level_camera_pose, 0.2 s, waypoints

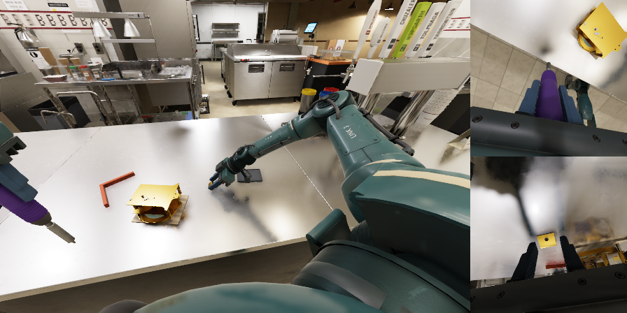R -99 506 461, -69 73 0, 1 1 -100, 38. L -378 216 167, 0 100 0, 91 0 41, 30. Base. Head -34 38. Camera 524, 0 62 79, 100 0 0
R475627365431573500501501400038 L406554292500600500591500541030 B500500500 E500500

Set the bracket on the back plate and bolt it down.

R475627365431573500501501400000 L406554292500600500591500541015 E501500
